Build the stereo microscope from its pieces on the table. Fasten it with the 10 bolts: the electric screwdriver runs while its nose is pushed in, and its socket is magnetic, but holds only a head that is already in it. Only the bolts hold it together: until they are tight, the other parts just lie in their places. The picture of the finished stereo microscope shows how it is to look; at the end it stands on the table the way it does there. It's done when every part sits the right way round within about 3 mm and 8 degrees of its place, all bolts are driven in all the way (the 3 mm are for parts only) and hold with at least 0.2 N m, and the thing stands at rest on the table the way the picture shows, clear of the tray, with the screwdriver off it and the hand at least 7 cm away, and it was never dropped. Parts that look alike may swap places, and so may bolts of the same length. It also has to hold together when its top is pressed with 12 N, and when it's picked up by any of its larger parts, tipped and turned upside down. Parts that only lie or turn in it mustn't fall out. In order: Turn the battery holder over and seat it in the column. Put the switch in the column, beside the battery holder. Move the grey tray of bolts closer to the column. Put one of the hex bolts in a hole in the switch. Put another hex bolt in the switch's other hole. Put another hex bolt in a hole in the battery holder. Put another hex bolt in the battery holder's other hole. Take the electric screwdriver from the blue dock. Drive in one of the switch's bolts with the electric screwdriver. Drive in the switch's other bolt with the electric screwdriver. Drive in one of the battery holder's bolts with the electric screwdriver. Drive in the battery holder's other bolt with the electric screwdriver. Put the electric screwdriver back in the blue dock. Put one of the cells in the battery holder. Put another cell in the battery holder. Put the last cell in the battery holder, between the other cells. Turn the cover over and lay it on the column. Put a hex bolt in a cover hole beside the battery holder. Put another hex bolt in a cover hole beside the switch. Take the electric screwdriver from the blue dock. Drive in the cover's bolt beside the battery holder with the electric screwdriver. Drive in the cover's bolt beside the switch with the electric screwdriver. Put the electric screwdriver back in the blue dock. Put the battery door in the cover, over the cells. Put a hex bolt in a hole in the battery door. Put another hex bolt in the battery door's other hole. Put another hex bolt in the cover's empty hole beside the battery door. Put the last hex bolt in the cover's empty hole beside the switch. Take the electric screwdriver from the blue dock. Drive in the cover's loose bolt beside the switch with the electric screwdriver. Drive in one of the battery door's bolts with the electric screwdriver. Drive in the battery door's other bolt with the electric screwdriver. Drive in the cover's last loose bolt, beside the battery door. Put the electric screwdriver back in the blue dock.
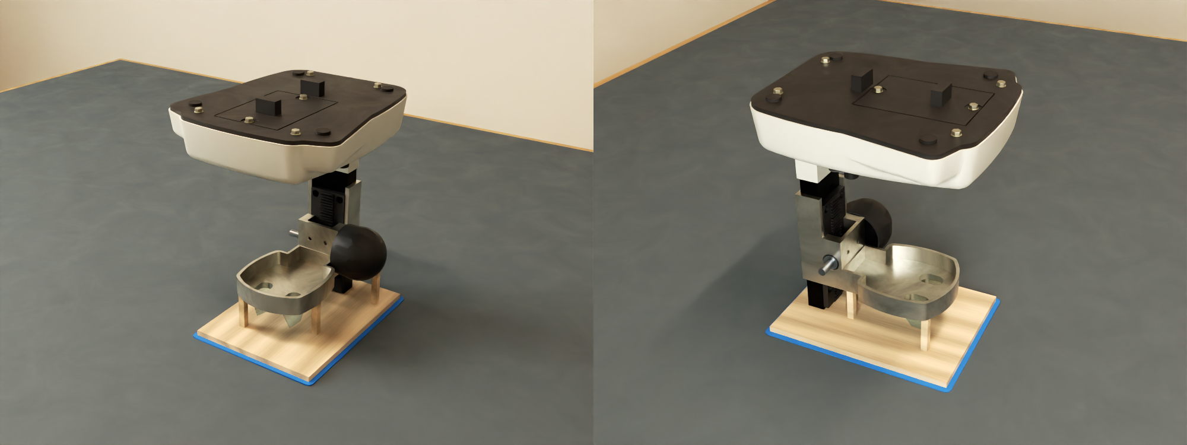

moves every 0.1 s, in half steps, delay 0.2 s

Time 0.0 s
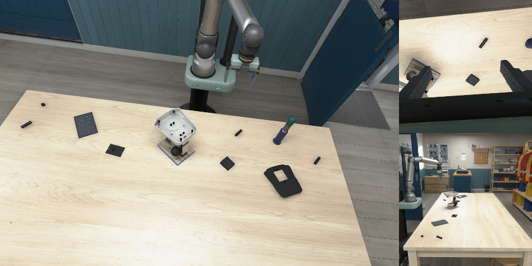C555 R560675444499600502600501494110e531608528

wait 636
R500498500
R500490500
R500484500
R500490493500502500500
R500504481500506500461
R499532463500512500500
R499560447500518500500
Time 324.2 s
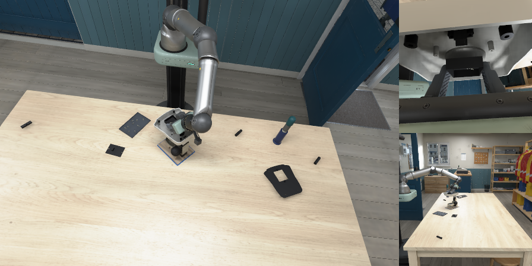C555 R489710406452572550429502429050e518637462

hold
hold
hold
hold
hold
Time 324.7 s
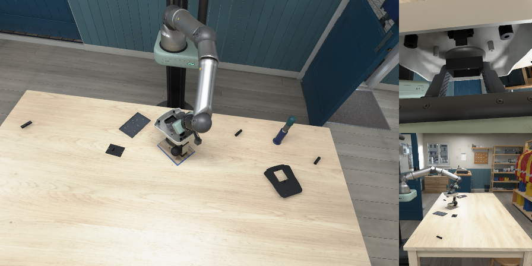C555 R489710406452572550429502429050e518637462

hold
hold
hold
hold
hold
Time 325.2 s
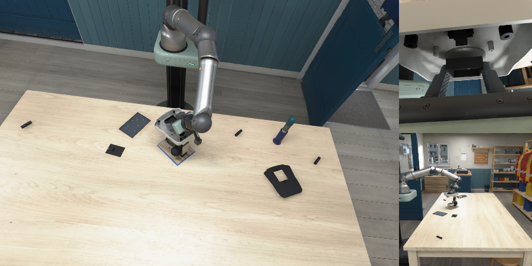C555 R489710406452572550429502429050e518637462

hold
hold
hold
R500498500
R500494500
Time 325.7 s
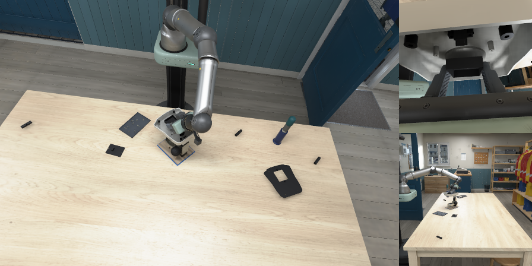C555 R489710406452572550429502429050e518637462

R500486500
R501478502
R500464500496500498500
R497450499493498492500
R489438504488498484500
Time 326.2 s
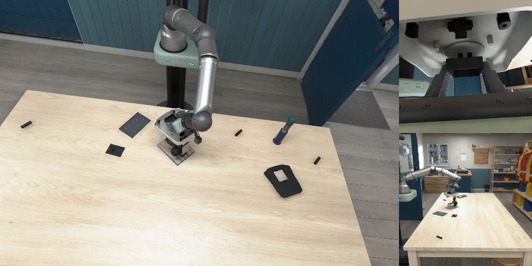C555 R489706406452572550429502429050e518633463

R476434510485498479500
R454446516483498475500
R436468522482498474500
R428494527481496472500
R424514529479496473500
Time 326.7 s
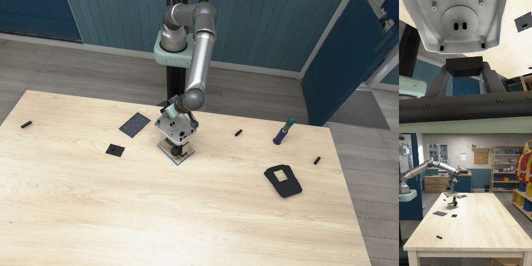C555 R483691408463584540431504428049e514615470

R425532526477496474500
R427546525477496474500
R428556524477496474500
R432562522477496474500
R437566519477496474500
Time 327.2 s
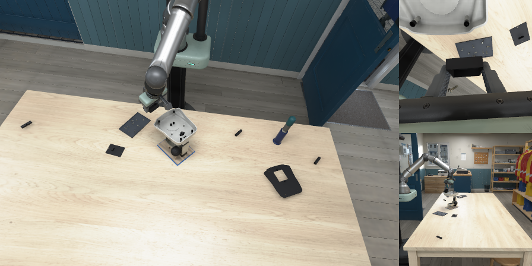C555 R461698417488597519436507423049e495597479

R443572518477496474500
R448576515476496475500
R453580514476496475500
R461584512476496475500
R469588507476496475500
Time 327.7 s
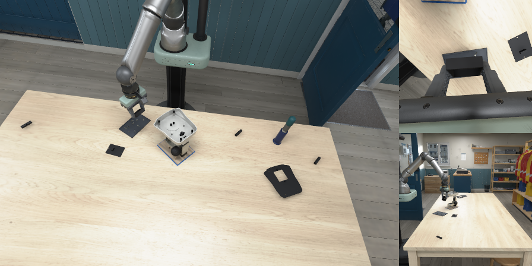C555 R446716421510599500441506420049e476596477

R479586503477496477500
R488578503478496478500
R496556500484498484500
R499536498489498490500
R502516499
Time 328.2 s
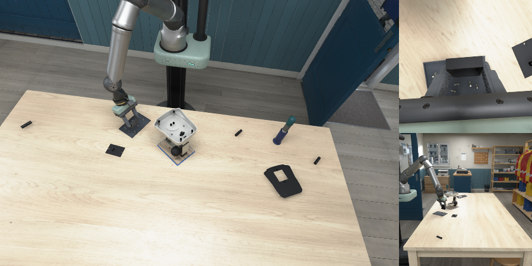C555 R438739424532593480445501417049e445608475

R501506502499500498500
hold
hold
hold
hold
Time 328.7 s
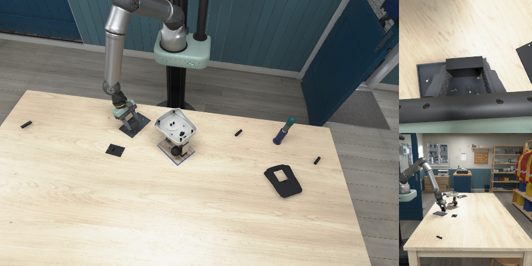C555 R438744424536590476445500416049e438612476

hold
hold
hold
hold
hold
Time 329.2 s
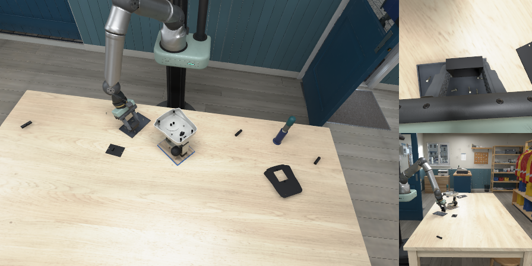C555 R438744424536590476445500416049e438612476

hold
hold
hold
hold
hold
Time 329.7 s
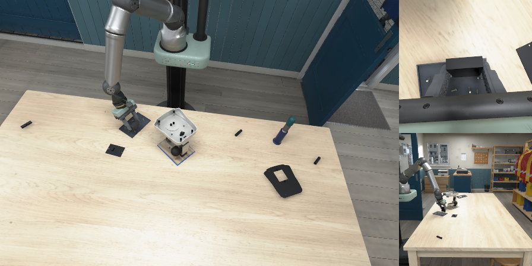C555 R438744424536590476445500416049e438612476

hold
hold
hold
hold
hold
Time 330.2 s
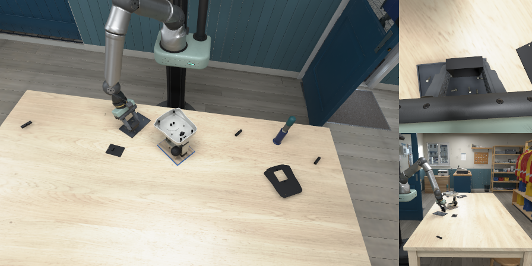C555 R438744424536590476445500416049e438612476

hold
hold
hold
hold
hold
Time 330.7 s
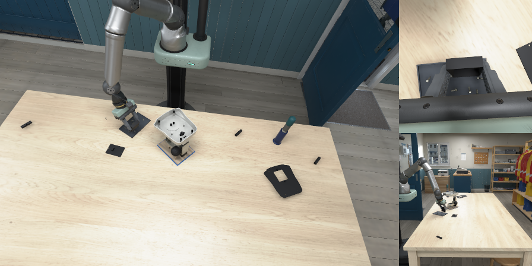C555 R438744424536590476445500416049e438612476

hold
hold
hold
hold
hold
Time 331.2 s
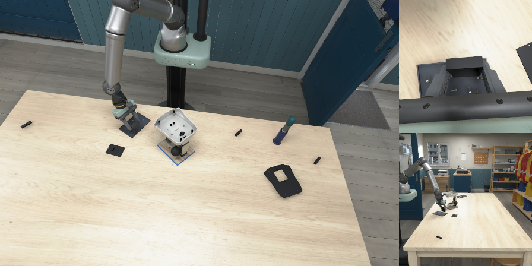C555 R438744424536590476445500416049e438612476

hold
hold
hold
hold
hold
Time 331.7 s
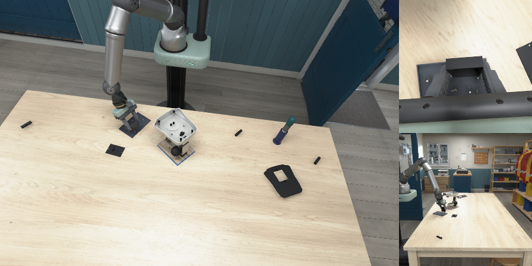C555 R438744424536590476445500416049e438612476

hold
hold
hold
hold
hold
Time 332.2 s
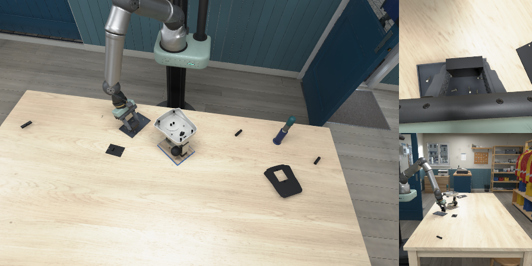C555 R438744424536590476445500416049e438612476

hold
hold
hold
hold
hold
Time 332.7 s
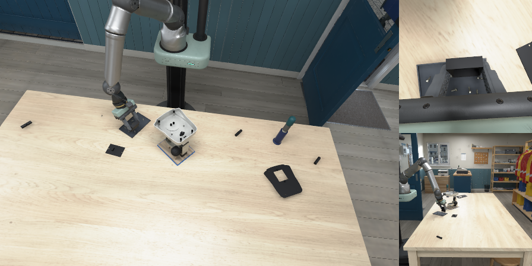C555 R438744424536590476445500416049e438612476

hold
hold
hold
hold
hold
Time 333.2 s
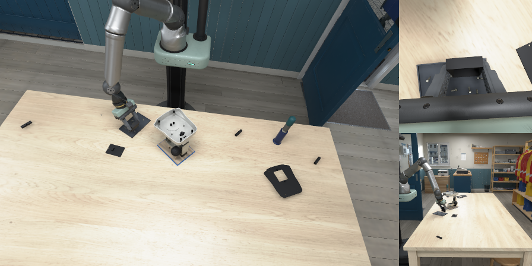C555 R438744424536590476445500416049e438612476

hold
hold
hold
hold
hold
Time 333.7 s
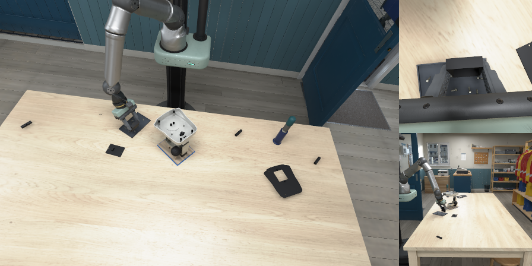C555 R438744424536590476445500416049e438612476

hold
hold
hold
hold
hold
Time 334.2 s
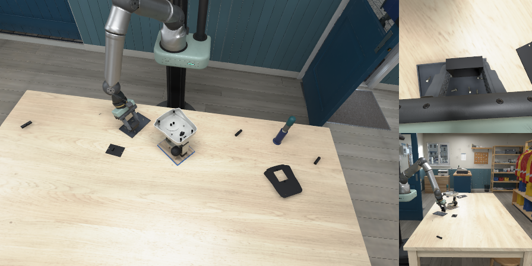C555 R438744424536590476445500416049e438612476

hold
hold
hold
hold
hold
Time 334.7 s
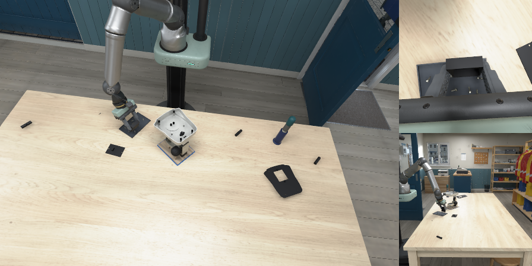C555 R438744424536590476445500416049e438612476

hold
hold
hold
hold
hold
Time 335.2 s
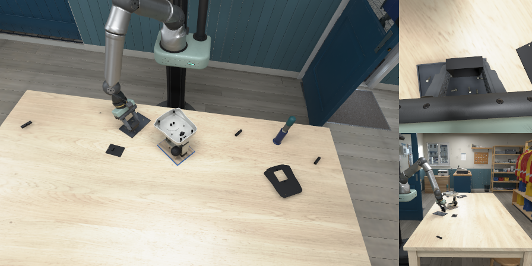C555 R438744424536590476445500416049e438612476

hold
hold
hold
hold
hold
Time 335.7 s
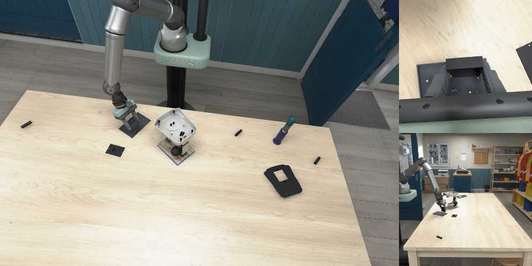C555 R438744424536590476445500416049e438612476

hold
hold
hold
hold
hold
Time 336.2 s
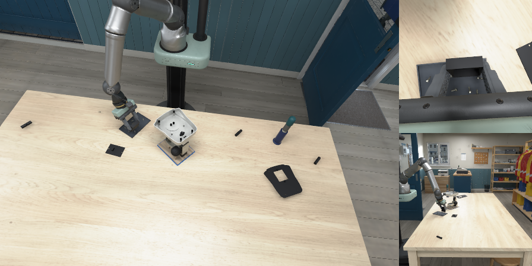C555 R438744424536590476445500416049e438612476

hold
hold
hold
hold
hold
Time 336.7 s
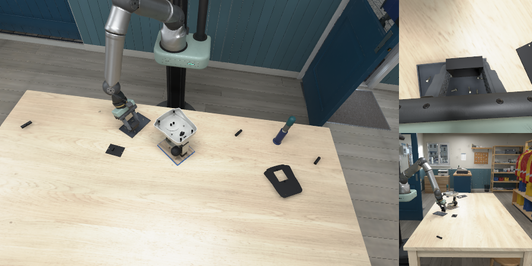C555 R438744424536590476445500416049e438612476

hold
hold
hold
hold
hold
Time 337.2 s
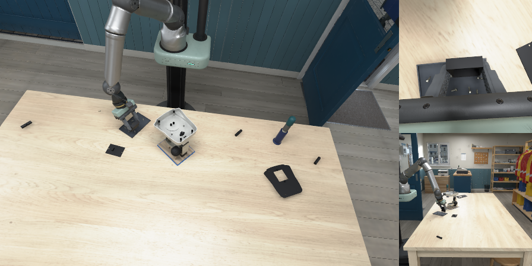C555 R438744424536590476445500416049e438612476

hold
hold
hold
hold
hold
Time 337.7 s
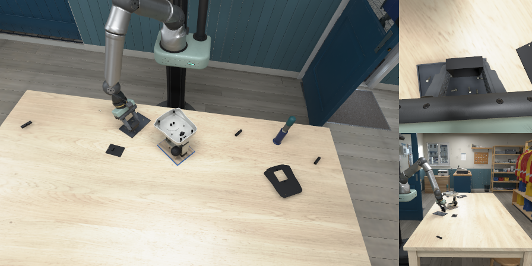C555 R438744424536590476445500416049e438612476

hold
hold
hold
hold
hold
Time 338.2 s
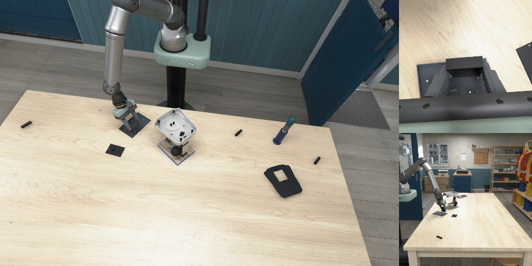C555 R438744424536590476445500416049e438612476

hold
hold
hold
hold
hold
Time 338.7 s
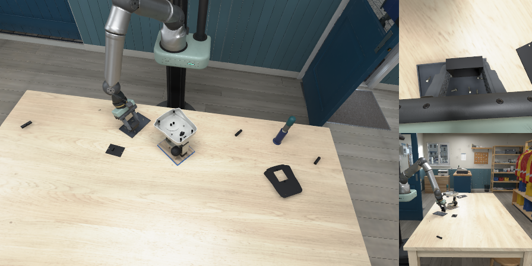C555 R438744424536590476445500416049e438612476

hold
hold
hold
hold
hold
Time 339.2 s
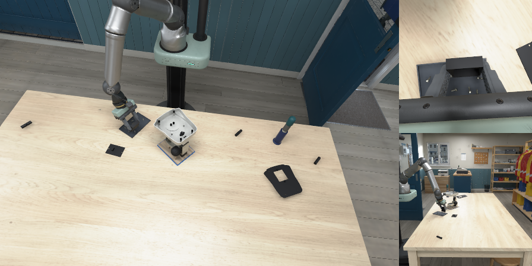C555 R438744424536590476445500416049e438612476

hold
hold
hold
hold
hold
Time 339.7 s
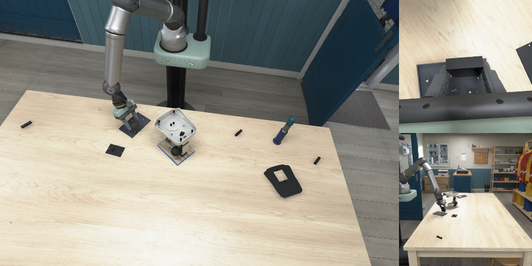C555 R438744424536590476445500416049e438612476

hold
hold
hold
hold
hold
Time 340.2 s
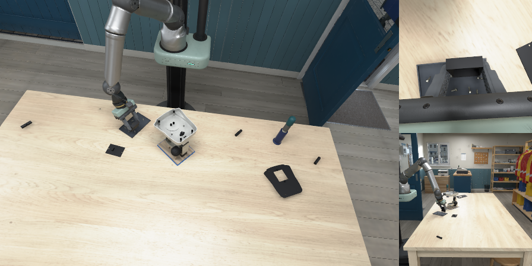C555 R438744424536590476445500416049e438612476

hold
hold
hold
hold
hold
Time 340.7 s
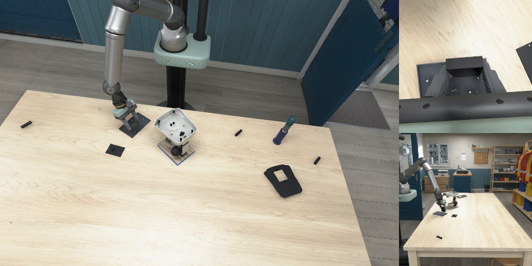C555 R438744424536590476445500416049e438612476

hold
hold
hold
hold
hold
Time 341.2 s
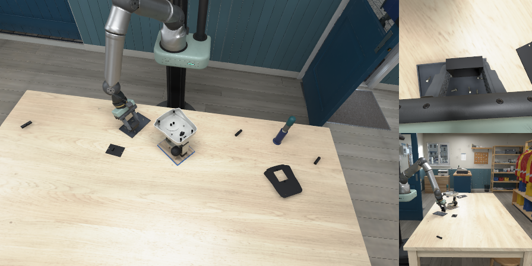C555 R438744424536590476445500416049e438612476

hold
hold
hold
hold
hold
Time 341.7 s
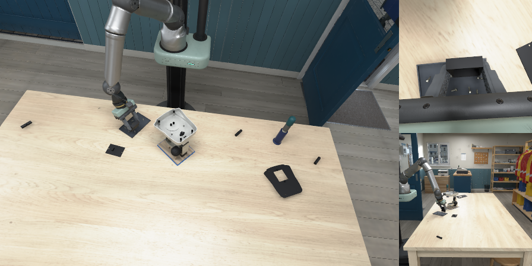C555 R438744424536590476445500416049e438612476

hold
hold
hold
hold
hold
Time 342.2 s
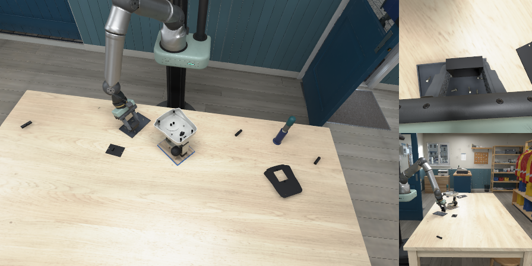C555 R438744424536590476445500416049e438612476

hold
hold
hold
hold
hold
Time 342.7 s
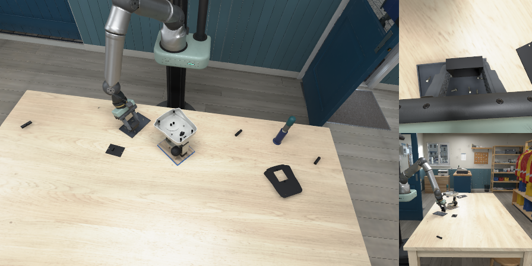C555 R438744424536590476445500416049e438612476

hold
hold
hold
hold
hold
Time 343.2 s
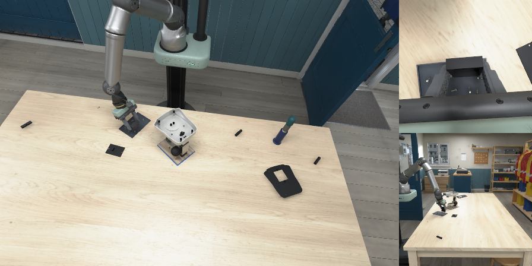C555 R438744424536590476445500416049e438612476

hold
hold
hold
hold
hold
